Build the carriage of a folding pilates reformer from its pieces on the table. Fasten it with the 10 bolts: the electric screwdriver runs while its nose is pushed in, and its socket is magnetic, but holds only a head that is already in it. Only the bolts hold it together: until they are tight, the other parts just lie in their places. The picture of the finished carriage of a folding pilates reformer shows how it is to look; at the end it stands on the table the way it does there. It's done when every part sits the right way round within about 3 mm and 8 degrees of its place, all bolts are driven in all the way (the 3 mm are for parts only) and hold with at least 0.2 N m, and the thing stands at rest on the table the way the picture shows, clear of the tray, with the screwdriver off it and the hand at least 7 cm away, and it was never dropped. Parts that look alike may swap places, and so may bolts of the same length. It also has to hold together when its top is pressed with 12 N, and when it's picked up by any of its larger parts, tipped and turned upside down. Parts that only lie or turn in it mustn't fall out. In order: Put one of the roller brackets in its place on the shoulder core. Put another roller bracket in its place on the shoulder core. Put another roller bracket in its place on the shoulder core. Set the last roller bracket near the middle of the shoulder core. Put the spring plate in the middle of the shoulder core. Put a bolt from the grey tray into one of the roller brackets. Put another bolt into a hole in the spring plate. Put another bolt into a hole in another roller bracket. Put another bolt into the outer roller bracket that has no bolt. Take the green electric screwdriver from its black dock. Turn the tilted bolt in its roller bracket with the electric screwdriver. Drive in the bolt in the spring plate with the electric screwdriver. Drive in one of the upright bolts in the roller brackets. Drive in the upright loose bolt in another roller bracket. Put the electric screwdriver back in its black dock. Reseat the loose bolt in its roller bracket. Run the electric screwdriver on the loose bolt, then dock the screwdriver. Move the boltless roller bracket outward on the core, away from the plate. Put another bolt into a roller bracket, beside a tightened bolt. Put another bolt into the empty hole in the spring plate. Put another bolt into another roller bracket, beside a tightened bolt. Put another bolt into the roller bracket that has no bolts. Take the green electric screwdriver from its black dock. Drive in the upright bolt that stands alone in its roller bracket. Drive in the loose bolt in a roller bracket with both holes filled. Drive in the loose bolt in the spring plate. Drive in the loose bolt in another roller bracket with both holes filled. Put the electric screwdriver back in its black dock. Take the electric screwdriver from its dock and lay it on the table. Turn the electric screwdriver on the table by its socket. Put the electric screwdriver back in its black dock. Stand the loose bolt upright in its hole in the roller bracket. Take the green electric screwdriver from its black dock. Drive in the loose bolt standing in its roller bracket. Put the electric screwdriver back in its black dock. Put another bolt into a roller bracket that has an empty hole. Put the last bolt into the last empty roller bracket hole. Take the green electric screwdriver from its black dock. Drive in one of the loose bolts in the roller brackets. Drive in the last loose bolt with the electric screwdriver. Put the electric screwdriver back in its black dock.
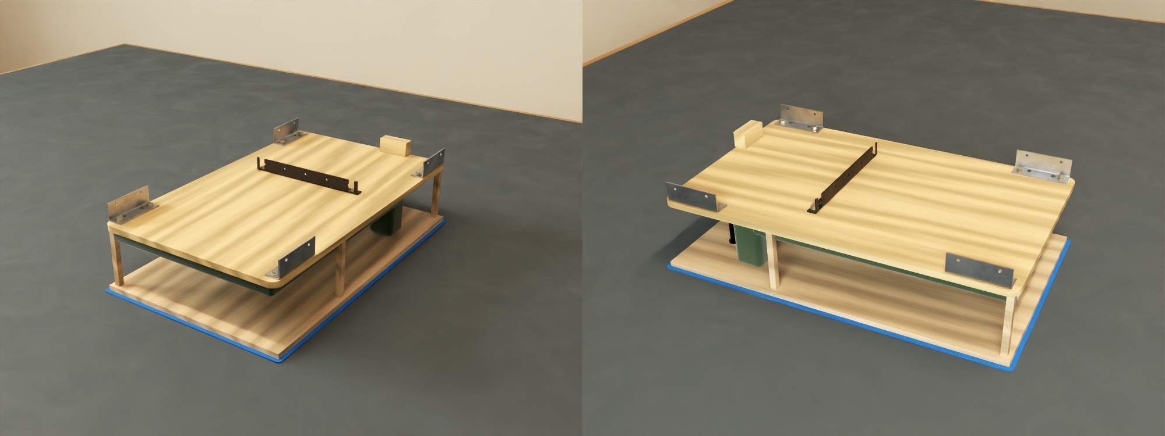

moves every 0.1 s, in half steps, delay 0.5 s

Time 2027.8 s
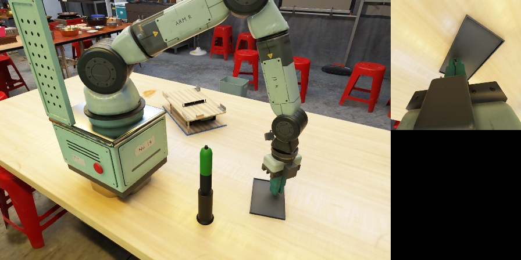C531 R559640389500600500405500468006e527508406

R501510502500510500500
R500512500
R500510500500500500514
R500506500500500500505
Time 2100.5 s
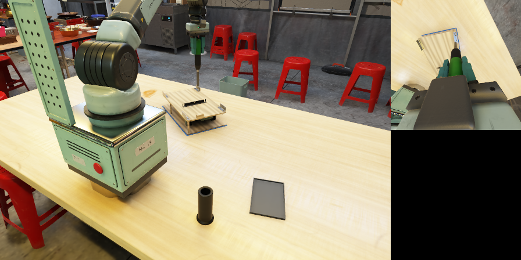C531 R503580553500600500591500542030e472500481

R500508500
R501504502
R500506500
hold
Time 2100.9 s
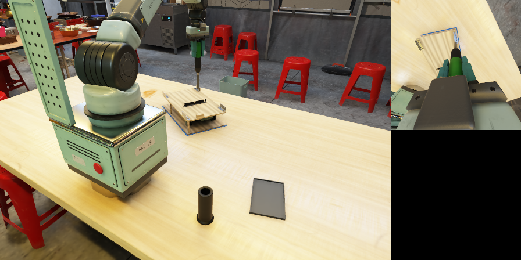C531 R503584552500600500591500542030e472501481

R499504498
R500502497
R499500498
R500498500
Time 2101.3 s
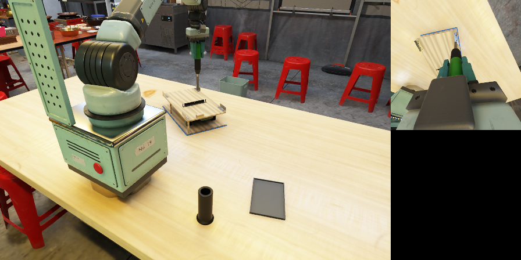C531 R503585552500600500591500542030e472501481

R500496500
R503494500
R504494502
hold
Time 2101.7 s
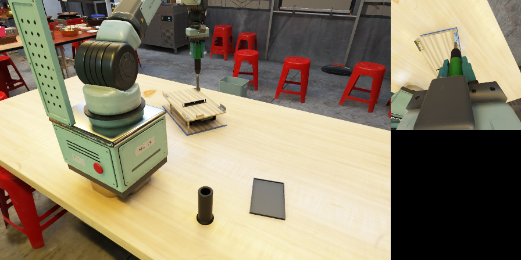C531 R503585552500600500591500542030e472500481

R501498502
hold
hold
hold
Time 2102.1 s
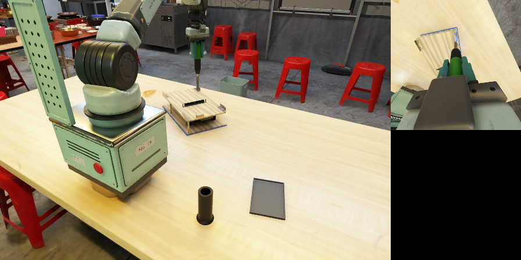C531 R503584552500600500591500542030e472501481

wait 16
R503496500
R504496499
hold
hold
hold
hold
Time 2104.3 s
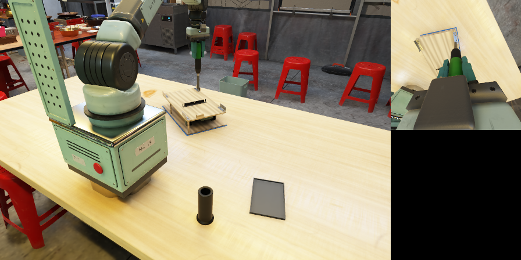C531 R504584552500600500591500542030e472501481

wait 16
R500502503
R500506503
R500512500
R500514500
R500516500
R500514500
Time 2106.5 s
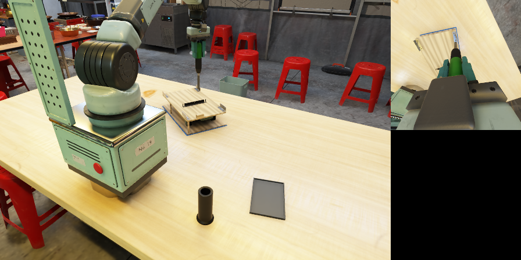C531 R504584552500600500591500542030e473501481

hold
hold
hold
hold
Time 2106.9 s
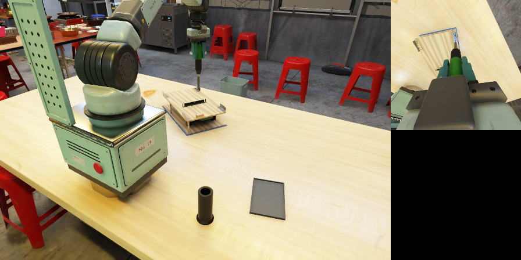C531 R504586553500600499591500542030e473502482

hold
hold
hold
hold
